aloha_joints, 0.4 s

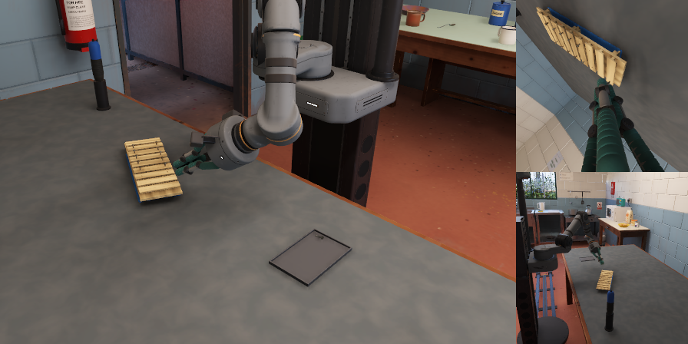R joints -7 -39 50 108 -73 80 -146, 534 40 92, 21 -80 -57, -35 48 -81, 5. Torso joints 688. Base. Camera 1083 824 612, -62 -61 -49, -71 71 1
[-0.119, -0.672, 0.875, 1.889, -1.273, 1.405, -2.543, 0.04, 0.688, 0.000, 0.000, 0.000]

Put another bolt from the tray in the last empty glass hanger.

[0.139, -1.117, 1.011, 2.360, -1.842, 1.385, -1.849, 0.00, 0.688, 0.000, 0.000, 0.000]
